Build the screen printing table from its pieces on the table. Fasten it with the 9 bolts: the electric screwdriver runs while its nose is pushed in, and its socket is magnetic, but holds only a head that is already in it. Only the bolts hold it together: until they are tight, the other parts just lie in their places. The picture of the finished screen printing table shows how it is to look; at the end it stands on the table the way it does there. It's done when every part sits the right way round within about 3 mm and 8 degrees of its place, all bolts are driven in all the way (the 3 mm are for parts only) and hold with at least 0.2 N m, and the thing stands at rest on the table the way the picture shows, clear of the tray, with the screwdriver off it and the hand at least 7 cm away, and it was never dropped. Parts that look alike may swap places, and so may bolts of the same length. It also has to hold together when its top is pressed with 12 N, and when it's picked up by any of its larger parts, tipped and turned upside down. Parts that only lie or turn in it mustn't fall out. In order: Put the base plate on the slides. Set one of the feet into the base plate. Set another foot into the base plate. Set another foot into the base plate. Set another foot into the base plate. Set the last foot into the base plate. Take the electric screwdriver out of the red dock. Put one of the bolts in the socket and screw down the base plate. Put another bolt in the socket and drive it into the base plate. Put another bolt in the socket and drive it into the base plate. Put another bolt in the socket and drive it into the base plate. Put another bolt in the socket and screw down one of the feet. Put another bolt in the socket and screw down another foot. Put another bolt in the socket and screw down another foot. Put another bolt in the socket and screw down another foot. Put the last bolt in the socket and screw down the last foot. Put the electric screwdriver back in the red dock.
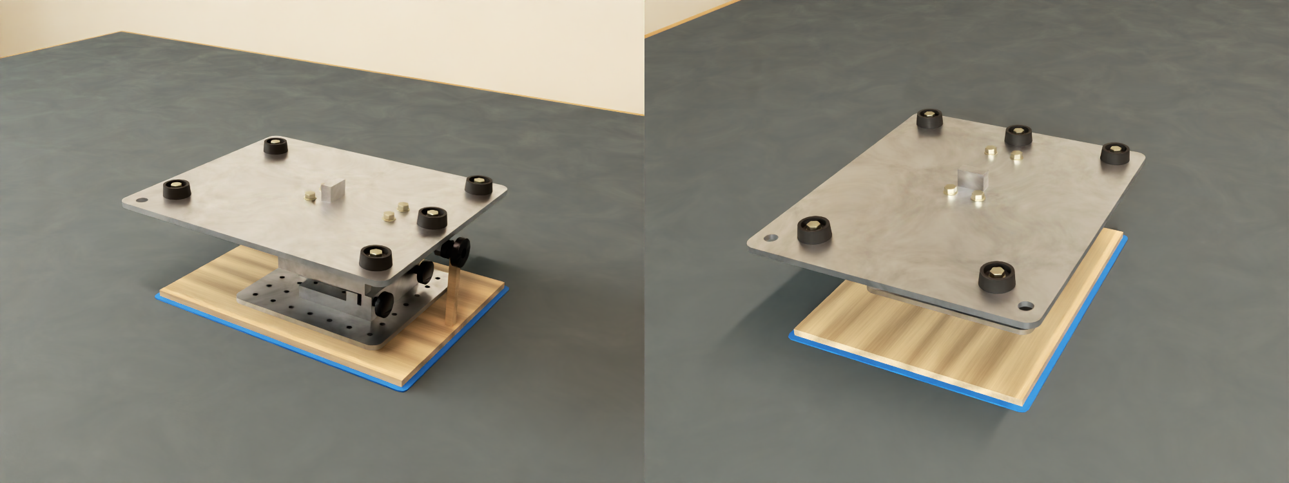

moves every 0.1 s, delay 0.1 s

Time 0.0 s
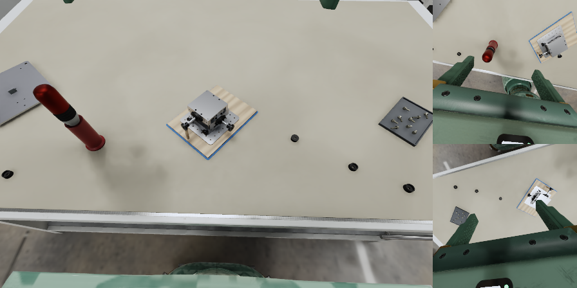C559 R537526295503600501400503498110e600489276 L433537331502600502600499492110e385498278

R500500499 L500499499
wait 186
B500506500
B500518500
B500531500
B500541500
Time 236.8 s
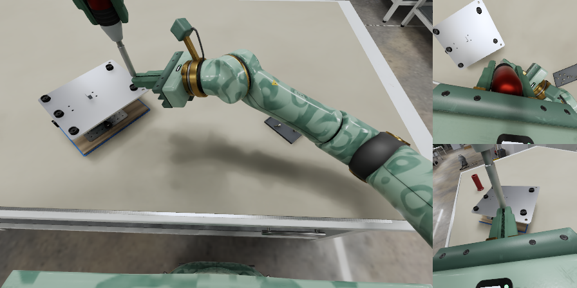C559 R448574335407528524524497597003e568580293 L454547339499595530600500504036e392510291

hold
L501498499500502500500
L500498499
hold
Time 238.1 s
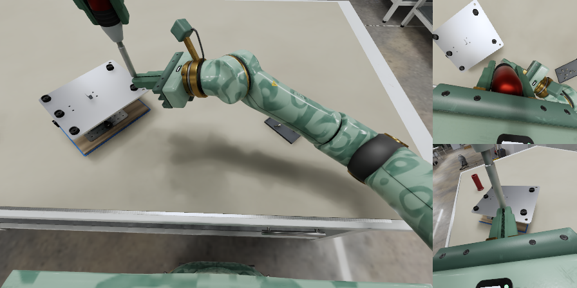C559 R448575335407528524524497597003e568581293 L455547339501595530600500497036e392504288

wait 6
L500497499
hold
hold
hold
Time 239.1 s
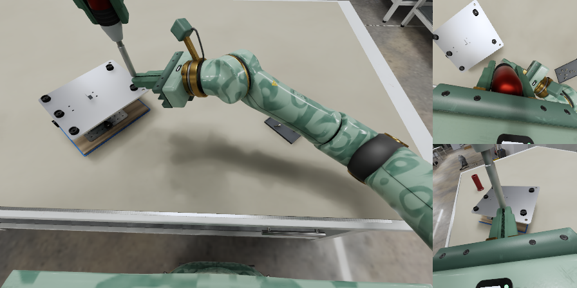C559 R448574335407527524524497597003e568581293 L455547339501595530600500497036e392503288

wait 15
R500500499500500500514
R500500499500500500513
hold
hold
hold
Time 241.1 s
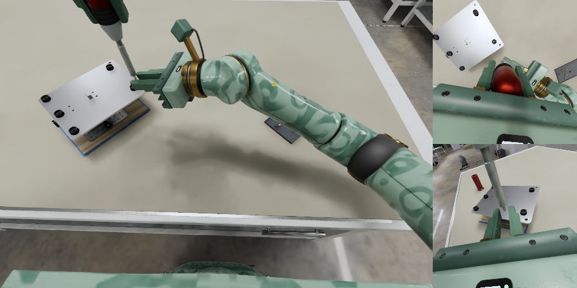C559 R448575335407528524524497597016e568581292 L455547339501595530600500497036e392503288

R501500499
R505499499 L500496498500501500500
R514496496 L497489498500503500500
R524495494501500497495 L489487498499508500500
R534501493501499491500 L474500496498518501500
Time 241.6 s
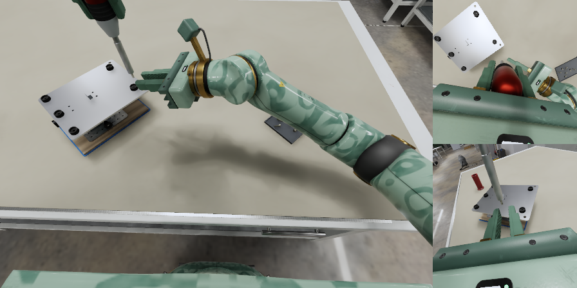C559 R452574334407528524524496597016e570581292 L454544339502596530600500493036e391503287

R540508494501498486500 L460514494498526501500
R540514497500498483500 L453520493498530500500
R539516499500497482500 L453520492499532500500
R538516500501497481500 L455519492500532500500
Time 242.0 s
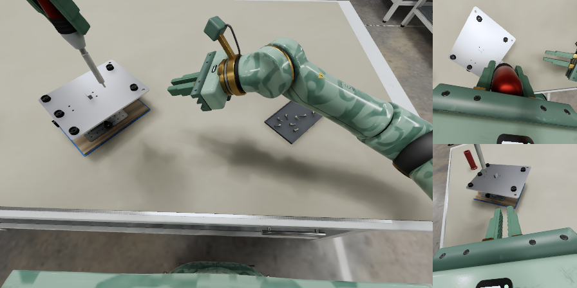C559 R469579333414546523521490597011e585574292 L437550336512596524589500455036e378514280

R539516500500496481500 L457519494500531500500
R540515500500496481500 L458518495501529499500
R542515500500496481500 L464516495502525499500
R541515500499496480500 L476513496502517500500
